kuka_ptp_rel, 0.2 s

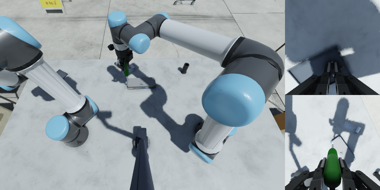R joints 43 16 85 102 90 -12, 409 93 256, 0 1 -100, 82 -57 0, 31. L joints -49 17 123 140 91 -16, 472 693 28, 0 0 -100, -54 84 0, 7. Camera -96 -1 845, 46 -1 -89, -2 -100 0

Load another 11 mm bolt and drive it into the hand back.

R: GRIP(21.4)
L: GRIP(0.3)
